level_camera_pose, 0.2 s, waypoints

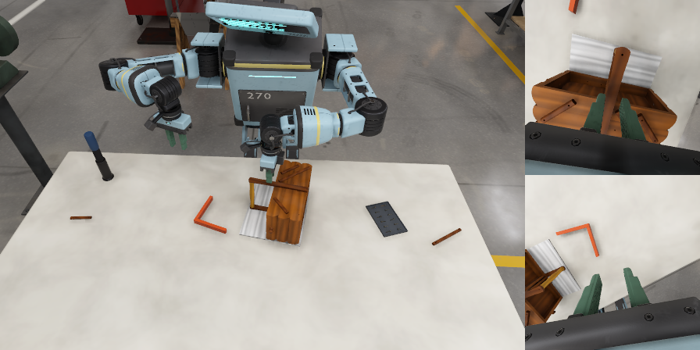R -287 770 899, 0 100 0, -92 0 39, 35. L 26 870 844, 0 100 0, 23 0 97, 24. Base. Camera 1823, 0 71 70, 100 0 0
R428692475500600500408500539035 L506717461500600500523500597024 B500500500

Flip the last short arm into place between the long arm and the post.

L524707461500600500523500597023
